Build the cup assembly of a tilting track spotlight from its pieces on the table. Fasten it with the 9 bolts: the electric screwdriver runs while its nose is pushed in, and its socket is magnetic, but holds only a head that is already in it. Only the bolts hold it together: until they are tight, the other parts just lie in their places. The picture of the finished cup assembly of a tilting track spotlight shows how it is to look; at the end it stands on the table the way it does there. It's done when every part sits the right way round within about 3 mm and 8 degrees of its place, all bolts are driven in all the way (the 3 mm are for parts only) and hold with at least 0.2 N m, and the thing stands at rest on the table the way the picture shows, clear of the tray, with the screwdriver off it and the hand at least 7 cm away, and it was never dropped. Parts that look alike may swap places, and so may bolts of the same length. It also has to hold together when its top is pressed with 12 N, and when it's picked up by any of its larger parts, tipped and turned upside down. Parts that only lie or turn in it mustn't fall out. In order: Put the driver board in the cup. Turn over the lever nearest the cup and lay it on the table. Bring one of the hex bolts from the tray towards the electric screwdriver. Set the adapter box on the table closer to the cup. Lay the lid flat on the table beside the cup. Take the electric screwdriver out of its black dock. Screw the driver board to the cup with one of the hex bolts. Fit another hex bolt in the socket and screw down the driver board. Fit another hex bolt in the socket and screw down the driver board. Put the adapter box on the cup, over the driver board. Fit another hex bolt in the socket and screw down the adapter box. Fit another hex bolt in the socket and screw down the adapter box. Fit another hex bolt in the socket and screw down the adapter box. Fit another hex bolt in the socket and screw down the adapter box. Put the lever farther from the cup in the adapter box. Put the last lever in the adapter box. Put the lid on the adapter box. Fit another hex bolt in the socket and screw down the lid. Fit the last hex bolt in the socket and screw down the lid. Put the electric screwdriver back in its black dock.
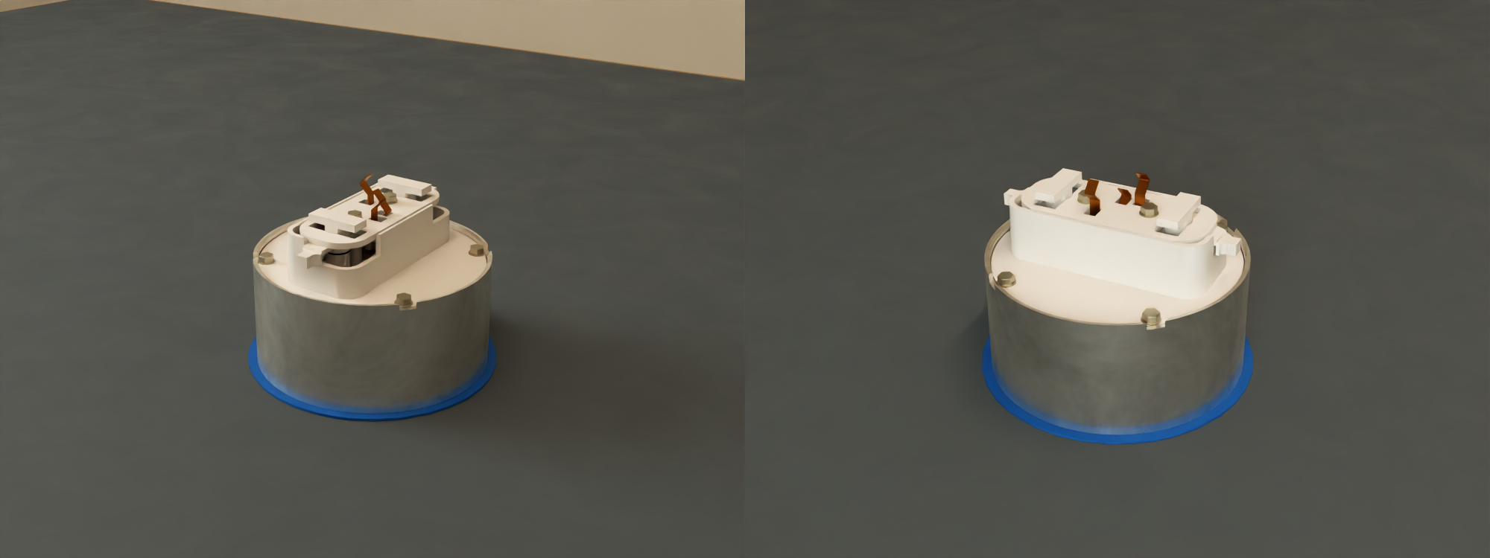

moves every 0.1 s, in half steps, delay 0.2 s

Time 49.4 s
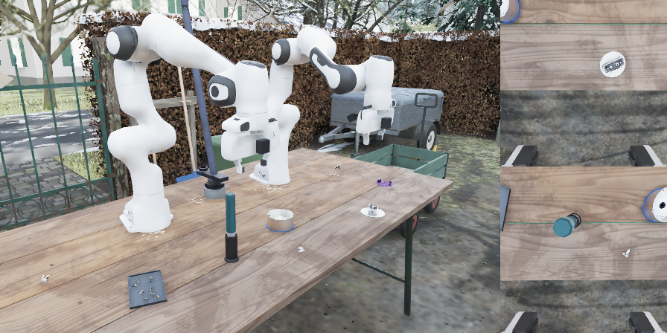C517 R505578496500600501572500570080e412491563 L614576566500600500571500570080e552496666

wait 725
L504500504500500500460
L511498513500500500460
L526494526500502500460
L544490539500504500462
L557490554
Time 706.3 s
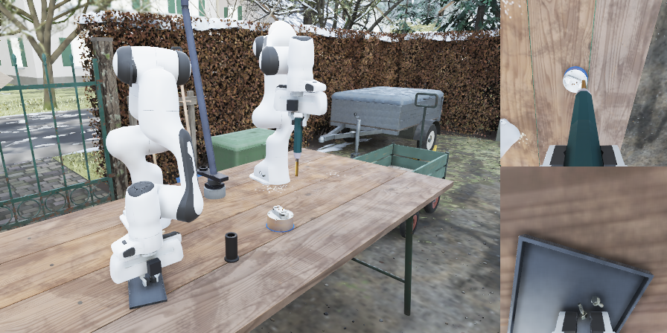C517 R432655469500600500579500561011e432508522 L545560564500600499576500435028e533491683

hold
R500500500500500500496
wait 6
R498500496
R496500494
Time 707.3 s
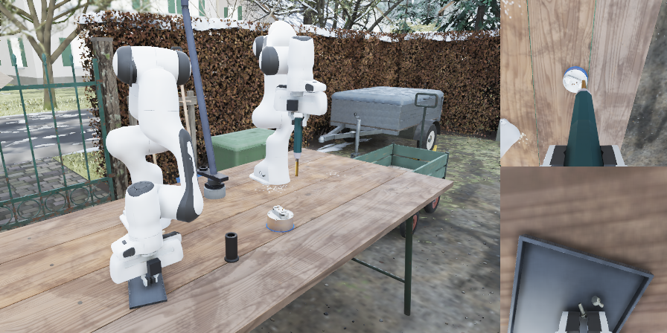C517 R432655469500600500579500561006e432508522 L545560564500600499576500435028e533491683

R495500492
R496500492500500500505
hold
hold
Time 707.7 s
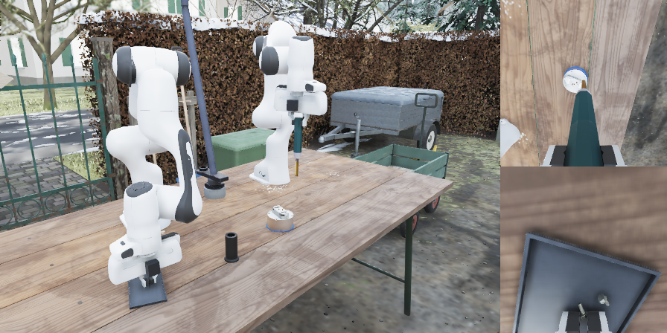C517 R431655467500600500579500561006e432508521 L545560564500600499576500435028e533491683

hold
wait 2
R500500500500498500500
R496500502500492500500
R492500505500486500500
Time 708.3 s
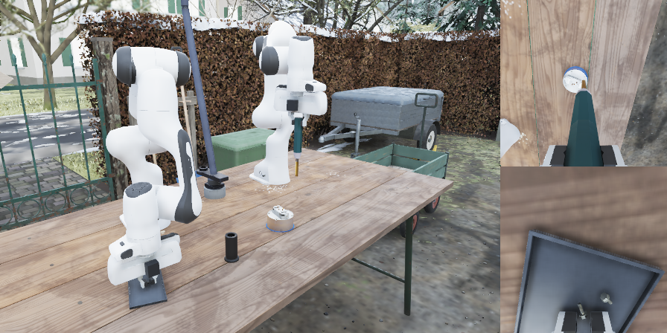C517 R431655467500600500579500562011e432508521 L545560564500600499576500435028e533491683

R490500507500476500500
R487500509500470500500
R487500509500468500500
R487500509500470498500
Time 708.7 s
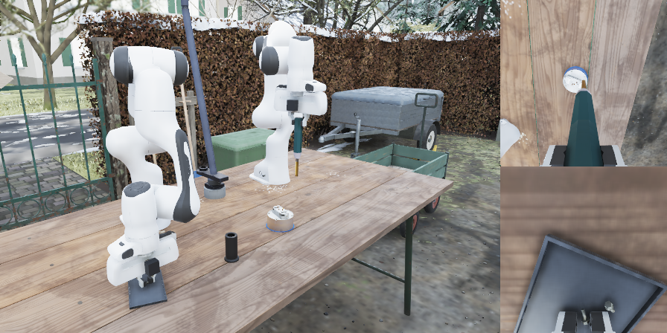C517 R429655468500600500567500574011e430507521 L545560564500600499576500435028e533491683

R490498507500474498500
R494498506500480500500
hold
hold
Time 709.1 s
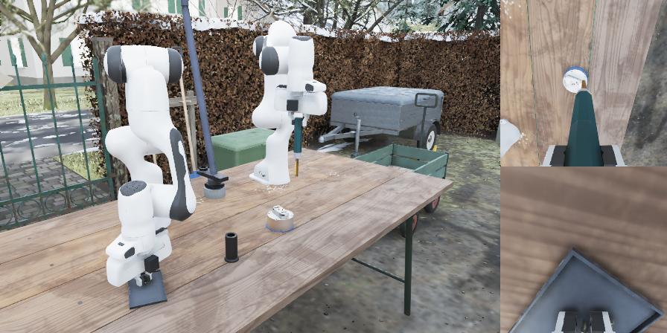C517 R427655470500600500551500586011e427507520 L545560564500600499576500435028e533491683

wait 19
R498500500500500500497
hold
R500500500500500500508
hold
